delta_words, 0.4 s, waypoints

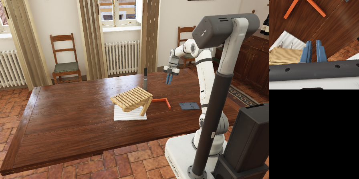R 260 657 1227, -19 95 -24, 81 1 -59, 10. Base. Camera 874, 0 50 86, 100 0 0

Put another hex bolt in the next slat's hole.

R right 83 down 24 near 6 tipnear 9 cw 22 tipleft 10 B500500500
